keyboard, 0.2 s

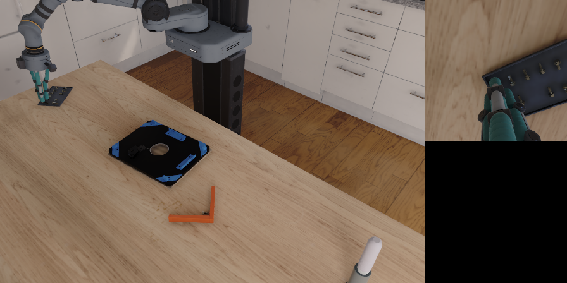R -712 858 1325, -11 99 -9, -21 7 98, 13. Base. Camera 1651, 0 64 77, 100 0 0

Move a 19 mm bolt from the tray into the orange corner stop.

> f9 w2 e2
